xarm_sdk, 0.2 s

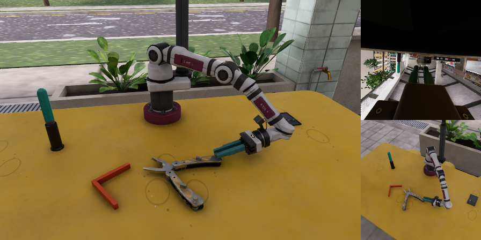R 378 148 41, 8 -97 -22, 100 8 2, 14. Camera 1041 -95 548, -87 15 -48, 17 99 0
arm.set_servo_cartesian([377.9, 147.8, 41.4, 175.9, 77.4, 90.3])
arm.set_gripper_position(144)

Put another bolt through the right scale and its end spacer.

arm.set_servo_cartesian([377.9, 148.3, 37.9, 175.8, 77.4, 90.2])
arm.set_gripper_position(5)
